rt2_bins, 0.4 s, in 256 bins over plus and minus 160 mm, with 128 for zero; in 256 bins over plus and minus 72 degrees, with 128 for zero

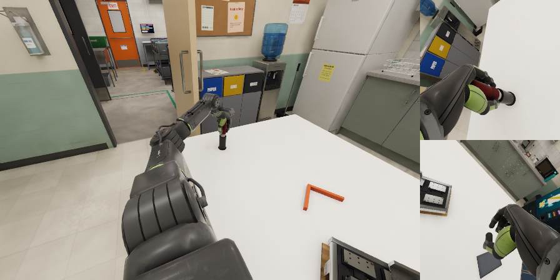R 484 -332 263, 1 0 -100, 98 17 1, 3, tips 18 34 106, 18 60 108, 6 43 74, -10 40 66, -21 39 60. L 396 746 116, -3 1 -100, -87 -49 2, 26, tips 16 -22 124, 24 -62 126, 6 -63 126, -10 -43 56, -22 -42 51. Base. Head 68 35. Camera 54 83 580, 30 76 -58, 93 -37 0

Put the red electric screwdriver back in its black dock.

0 128 128 128 128 128 128 246 128 128 128 128 128 128 128 128 128 128 128 128 128 128 128 128 128 129 128 128 128 169 128 145 131 130 116 131 128 119 130 128 128 128 128 128 128 128 128 128 128 128
